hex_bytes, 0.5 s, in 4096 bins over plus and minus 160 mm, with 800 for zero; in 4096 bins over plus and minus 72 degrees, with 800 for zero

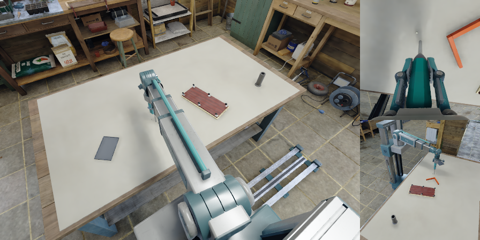R -151 776 672, 2 100 -2, 67 0 74, 28. Base. Camera 902, 0 79 61, 100 0 0

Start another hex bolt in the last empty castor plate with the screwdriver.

7DE7FD70580C7D67FFFFC800800800
